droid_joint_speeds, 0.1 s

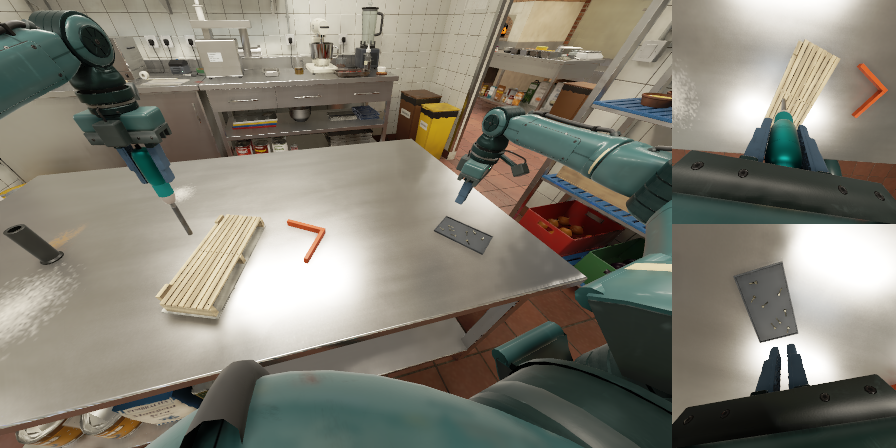R joints 91 73 -92 70 93 -86 -28, 470 -549 129, 5 3 -100, -42 91 1, 11. L joints 103 16 -86 46 94 -104 15, 606 165 272, 0 0 -100, -27 -96 0, 35. Torso joints 326. Base. Head -21 42. Camera 108 -30 500, 69 -26 -67, -35 -93 0

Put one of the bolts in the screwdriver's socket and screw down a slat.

[-0.12, -0.19, -0.02, -0.53, -0.05, 0.00, -0.33, 0.90, 0.00, 0.00, 0.00, 0.00, 0.00, 0.00, 0.00, 1.00, 0.000, 0.000, 0.000, 0.00, 0.00, 0.00]
